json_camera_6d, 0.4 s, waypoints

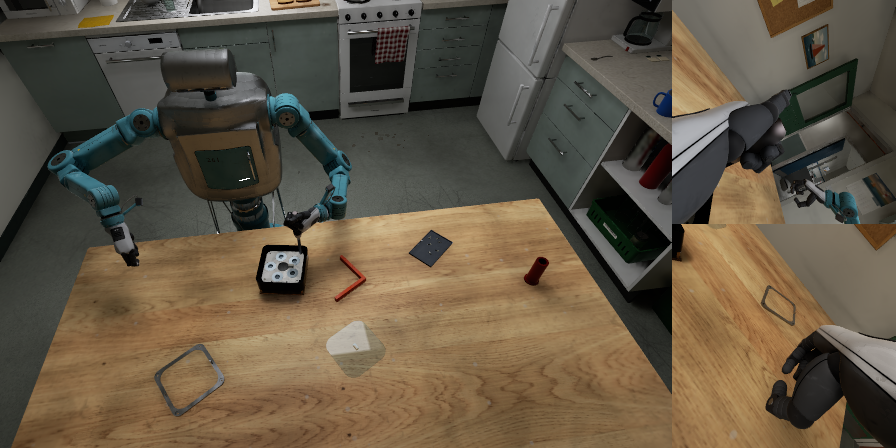R -646 117 1261, 3 67 75, 38 68 -62, 6, tips 18 32 106, 18 62 108, 6 44 74. L -183 -27 1222, -95 -22 -20, 6 -80 60, 0, tips 65 -95 79, 21 -31 69, 5 -32 60. Base. Camera 1902, -3 -67 -75
{"right": {"position": [-0.646, 0.117, 1.261], "rotation": [0.925, -0.302, 0.231, 0.378, 0.683, -0.625], "gripper": 0.006, "thumb": [0.018, 0.032, 0.106], "index": [0.018, 0.062, 0.108], "middle": [0.006, 0.044, 0.074]}, "left": {"position": [-0.183, -0.027, 1.222], "rotation": [0.298, -0.558, -0.775, 0.060, -0.799, 0.599], "gripper": 0.000, "thumb": [0.065, -0.095, 0.079], "index": [0.021, -0.031, 0.069], "middle": [0.005, -0.032, 0.060]}, "base": [0.000, 0.000, 0.000]}

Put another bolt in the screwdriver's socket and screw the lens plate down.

{"right": {"position": [-0.646, 0.117, 1.261], "rotation": [0.925, -0.302, 0.231, 0.378, 0.682, -0.626], "gripper": 0.006, "thumb": [0.018, 0.032, 0.106], "index": [0.018, 0.061, 0.108], "middle": [0.006, 0.044, 0.074]}, "left": {"position": [-0.183, -0.025, 1.225], "rotation": [0.294, -0.560, -0.775, 0.060, -0.798, 0.599], "gripper": 0.000, "thumb": [0.064, -0.096, 0.079], "index": [0.022, -0.032, 0.065], "middle": [0.005, -0.034, 0.058]}, "base": [0.000, 0.000, 0.000]}
